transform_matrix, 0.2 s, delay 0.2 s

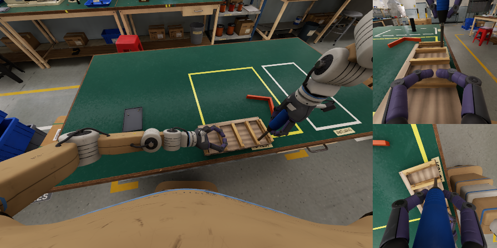R 335 -319 144, 2 0 -100, -98 17 -2, 24, tips 0 -19 146, 0 21 146. L 336 -169 51, 17 -95 -28, -98 -18 0, 3, tips 0 10 130, 0 -10 131. Base. Head 0 57. Camera 96 -1 531, 54 0 -84, 0 -100 0
right matrix: -0.174 -0.985 0.016 0.335 -0.985 0.174 -0.001 -0.319 -0.002 -0.015 -1.000 0.144; gripper: 0.024; thumb: 0.000 -0.019 0.146; index: 0.000 0.021 0.146
left matrix: 0.050 -0.984 0.173 0.336 -0.271 -0.180 -0.946 -0.169 0.961 0.001 -0.276 0.051; gripper: 0.003; thumb: 0.000 0.010 0.130; index: 0.000 -0.010 0.131
base: 0.000 0.000 0.000
head: 0.001 0.996

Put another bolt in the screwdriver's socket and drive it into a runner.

right matrix: -0.175 -0.985 0.015 0.334 -0.985 0.175 0.002 -0.320 -0.004 -0.014 -1.000 0.139; gripper: 0.009; thumb: 0.000 0.007 0.133; index: 0.000 -0.018 0.124
left matrix: 0.050 -0.984 0.173 0.336 -0.272 -0.180 -0.945 -0.169 0.961 0.001 -0.276 0.051
